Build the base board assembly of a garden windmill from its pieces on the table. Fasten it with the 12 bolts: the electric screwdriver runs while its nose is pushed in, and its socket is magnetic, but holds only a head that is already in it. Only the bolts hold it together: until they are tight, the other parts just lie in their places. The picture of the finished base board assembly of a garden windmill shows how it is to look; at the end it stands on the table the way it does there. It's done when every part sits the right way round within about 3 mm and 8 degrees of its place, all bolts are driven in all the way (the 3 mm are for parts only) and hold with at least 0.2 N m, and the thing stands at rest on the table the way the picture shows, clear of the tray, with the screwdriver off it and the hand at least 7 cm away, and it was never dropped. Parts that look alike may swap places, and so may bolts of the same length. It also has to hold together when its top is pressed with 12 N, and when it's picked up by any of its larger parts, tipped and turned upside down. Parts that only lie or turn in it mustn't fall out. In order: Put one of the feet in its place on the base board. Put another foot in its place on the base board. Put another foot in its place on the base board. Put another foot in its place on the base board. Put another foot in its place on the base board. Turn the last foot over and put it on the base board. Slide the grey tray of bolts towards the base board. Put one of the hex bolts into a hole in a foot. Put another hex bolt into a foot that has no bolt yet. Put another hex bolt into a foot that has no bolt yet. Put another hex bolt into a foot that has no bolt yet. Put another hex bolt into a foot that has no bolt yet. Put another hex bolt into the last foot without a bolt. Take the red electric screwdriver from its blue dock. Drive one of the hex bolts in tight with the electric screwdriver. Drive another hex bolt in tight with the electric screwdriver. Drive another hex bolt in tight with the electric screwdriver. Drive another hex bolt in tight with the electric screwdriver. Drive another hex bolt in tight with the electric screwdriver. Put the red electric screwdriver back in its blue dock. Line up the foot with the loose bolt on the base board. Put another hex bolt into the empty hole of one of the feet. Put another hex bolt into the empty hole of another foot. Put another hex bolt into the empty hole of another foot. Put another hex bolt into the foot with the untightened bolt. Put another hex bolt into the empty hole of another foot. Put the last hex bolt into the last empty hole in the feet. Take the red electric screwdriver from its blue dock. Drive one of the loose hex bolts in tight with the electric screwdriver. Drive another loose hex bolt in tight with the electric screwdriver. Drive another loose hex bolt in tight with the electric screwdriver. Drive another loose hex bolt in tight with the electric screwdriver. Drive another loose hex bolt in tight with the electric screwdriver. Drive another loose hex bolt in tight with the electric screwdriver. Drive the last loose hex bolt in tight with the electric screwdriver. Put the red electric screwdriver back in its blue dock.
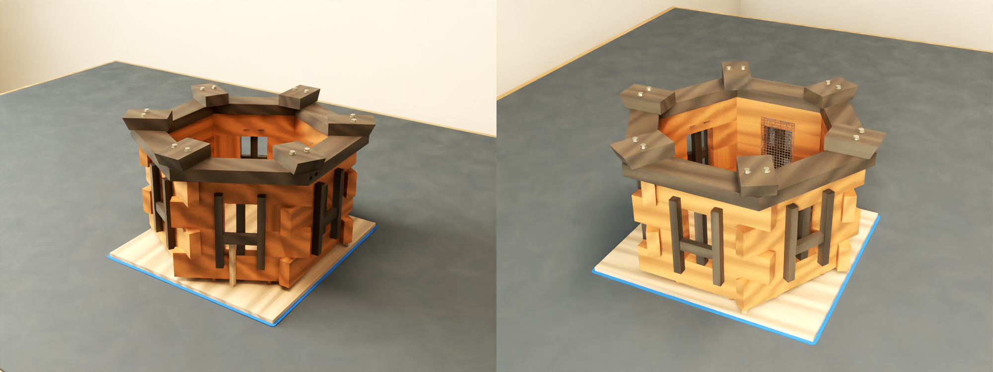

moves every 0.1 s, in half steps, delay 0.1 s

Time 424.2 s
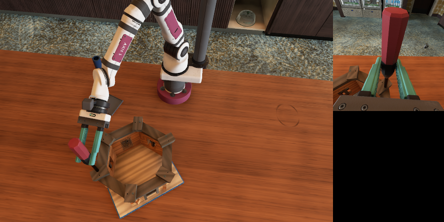C558 R440663306481544413402501522030

hold
hold
R500506500
hold
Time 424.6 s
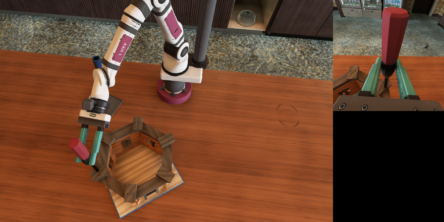C558 R440663306481544413402501522030

hold
R500506500
hold
R499506499
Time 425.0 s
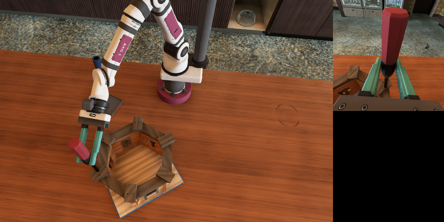C558 R441664306482544412402501521030

R499506499
hold
hold
hold
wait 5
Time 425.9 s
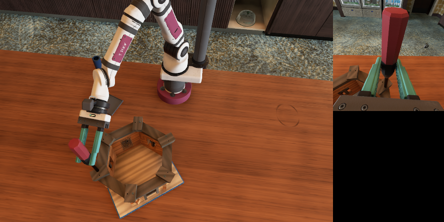C558 R440664306481545413402501522030

hold
hold
hold
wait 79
R500496500
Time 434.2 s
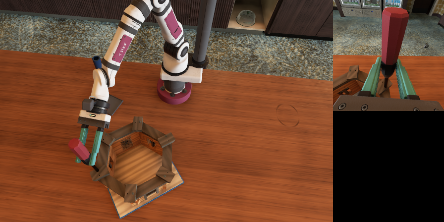C558 R440664306481545413402501522030

R500488500
R500484500
R501476499
R512470492499496501500
